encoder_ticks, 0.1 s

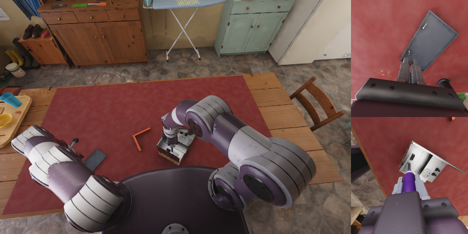R joints -30 -3 90 65 -1 29 -60, 331 -30 991, 0 0 -100, 100 0 0, 31. L joints 49 89 0 69 -9 23 120, 341 534 811, -7 2 -100, -34 -94 1, 9. Torso joints 881. Base. Camera 11 -6 1743, 53 -7 -84, -13 -99 0
1703,2018,3067,2783,2041,2375,1370,31,2606,3062,2050,2833,1945,2315,3409,9,881,0,0,2048

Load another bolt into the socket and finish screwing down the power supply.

1703,2062,3055,2778,2040,2347,1371,21,2606,3077,2048,2819,1946,2316,3408,10,887,0,0,2048
